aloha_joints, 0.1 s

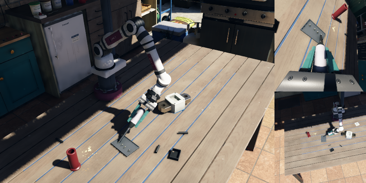R joints 4 49 102 -71 71 -97, 340 -190 64, -27 -66 -70, -84 -18 51, 33. Camera 943 -900 860, -52 65 -56, 80 60 -4
[0.071, 0.856, 1.779, -1.241, 1.233, -1.685, 0.41]

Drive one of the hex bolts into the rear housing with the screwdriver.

[0.073, 0.855, 1.782, -1.244, 1.230, -1.681, 0.00]
